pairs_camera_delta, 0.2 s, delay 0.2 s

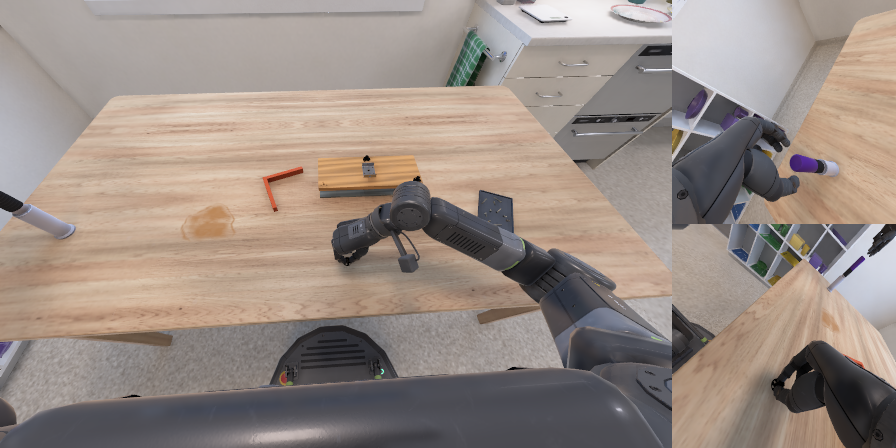R 30 87 564, -1 53 85, -100 4 -4, 0, tips 15 37 124, 17 57 126, 6 44 66, -10 40 58, -21 40 53. L -752 -125 403, 4 60 80, 90 32 -29, 45, tips 14 -17 124, 24 -76 126, 6 -77 126, -10 -40 66, -21 -40 59. Base. Head -3 53. Camera 554, 1 -53 -85

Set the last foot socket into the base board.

R: position x=+1 y=-9 z=-15 grip=+1 thumb thumb_x=+1 thumb_y=+7 thumb_z=-2 index index_x=+1 index_y=-8 index_z=-3 middle middle_x=+0 middle_y=+1 middle_z=-3 ring ring_x=-1 ring_y=+2 ring_z=-2 little little_x=+0 little_y=+1 little_z=-2 | L: position x=+0 y=+0 z=+0 grip=-1 thumb thumb_x=+0 thumb_y=+0 thumb_z=+0 index index_x=+0 index_y=+0 index_z=+0 middle middle_x=+0 middle_y=+0 middle_z=+0 ring ring_x=+0 ring_y=+0 ring_z=+0 little little_x=+0 little_y=+0 little_z=-1 | base forward=+0 left=+0 turn_left=+0.0
